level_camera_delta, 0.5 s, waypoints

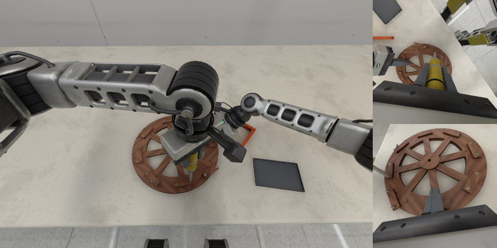R 65 522 320, -66 73 -15, -23 -1 97, 0. L 11 363 174, 0 100 0, -80 0 -60, 30. Base. Head 0 53. Camera 548, 0 80 60, 100 0 0

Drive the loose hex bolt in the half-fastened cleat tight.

R501511497499500498500 L501512502500500500490 B500500500 E500500
